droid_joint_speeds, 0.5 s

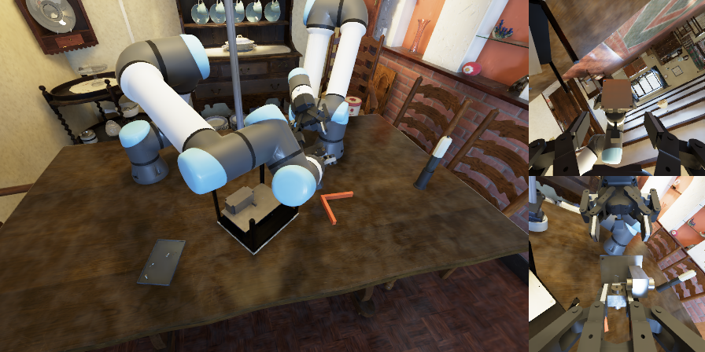R joints 29 38 61 57 37 8, 453 167 1024, -74 51 -44, 27 83 50, 21. L joints 34 -17 156 209 115 -23, 352 187 1057, 94 -12 -30, 27 82 51, 75. Camera 957 -88 1446, -74 15 -66, 20 98 0

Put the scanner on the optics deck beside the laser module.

[0.00, -0.01, -0.03, -0.04, 0.00, 0.00, 1.00, 0.01, -0.01, 0.00, -0.01, 0.01, 0.00, 0.13]
